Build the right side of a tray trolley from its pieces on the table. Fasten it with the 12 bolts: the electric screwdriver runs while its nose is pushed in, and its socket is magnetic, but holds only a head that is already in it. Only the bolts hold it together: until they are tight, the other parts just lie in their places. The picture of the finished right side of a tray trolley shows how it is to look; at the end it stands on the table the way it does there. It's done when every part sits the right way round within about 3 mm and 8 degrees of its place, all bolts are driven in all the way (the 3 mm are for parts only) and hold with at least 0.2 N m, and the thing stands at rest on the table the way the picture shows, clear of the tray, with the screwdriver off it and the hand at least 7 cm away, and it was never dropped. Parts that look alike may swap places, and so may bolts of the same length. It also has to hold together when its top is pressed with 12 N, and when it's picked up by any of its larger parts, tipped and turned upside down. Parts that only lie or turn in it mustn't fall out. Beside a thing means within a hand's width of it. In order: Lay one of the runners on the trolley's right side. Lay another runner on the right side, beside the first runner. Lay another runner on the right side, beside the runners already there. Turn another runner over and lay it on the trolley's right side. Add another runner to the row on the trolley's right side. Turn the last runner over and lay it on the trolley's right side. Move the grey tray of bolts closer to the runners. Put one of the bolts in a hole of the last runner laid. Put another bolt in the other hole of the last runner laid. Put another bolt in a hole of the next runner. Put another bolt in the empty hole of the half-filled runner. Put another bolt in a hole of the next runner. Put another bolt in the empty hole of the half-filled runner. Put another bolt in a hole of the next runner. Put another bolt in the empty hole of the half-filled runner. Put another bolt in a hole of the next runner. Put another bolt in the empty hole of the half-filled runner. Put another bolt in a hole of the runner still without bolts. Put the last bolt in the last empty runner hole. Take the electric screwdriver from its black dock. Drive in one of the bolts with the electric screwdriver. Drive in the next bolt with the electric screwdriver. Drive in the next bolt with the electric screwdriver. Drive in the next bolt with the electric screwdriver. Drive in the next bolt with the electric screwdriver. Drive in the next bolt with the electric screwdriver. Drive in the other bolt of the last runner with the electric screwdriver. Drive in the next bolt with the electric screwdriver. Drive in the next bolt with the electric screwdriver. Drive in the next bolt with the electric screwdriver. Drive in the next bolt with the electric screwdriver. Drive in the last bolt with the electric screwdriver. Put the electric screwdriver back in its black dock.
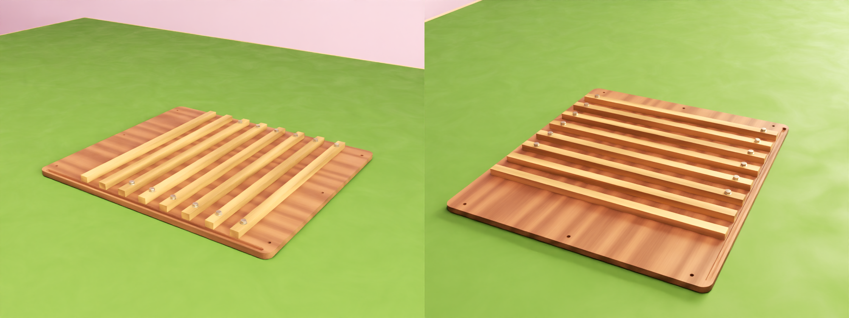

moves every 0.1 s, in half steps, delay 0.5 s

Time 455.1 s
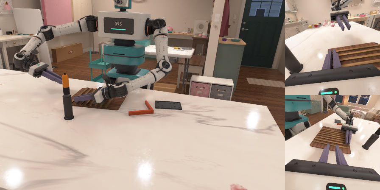C521 R389599551590544494493500400025e342539622 L413614522406529519520498598006e534575554

hold
hold
hold
hold
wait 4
